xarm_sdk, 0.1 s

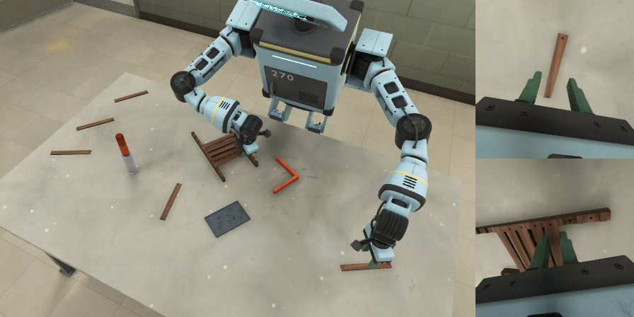R 350 -117 35, -16 -24 -96, 54 79 -29, 20. L 623 460 85, 0 0 -100, -87 -50 0, 46. Base. Camera 1219 277 1118, -58 -28 -76, -43 90 0
right.set_servo_cartesian([350.2, -117.0, 35.2, -163.2, 0.1, 145.3])
right.set_gripper_position(153)
left.set_servo_cartesian([622.7, 459.7, 84.8, -179.9, 0.1, -60.1])
left.set_gripper_position(354)
base.move(0.0, 0.0, 0.0)

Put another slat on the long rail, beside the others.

right.set_servo_cartesian([351.5, -115.4, 34.2, -163.9, -0.1, 145.3])
right.set_gripper_position(3)
left.set_servo_cartesian([622.8, 459.7, 84.7, -179.9, 0.1, -60.1])
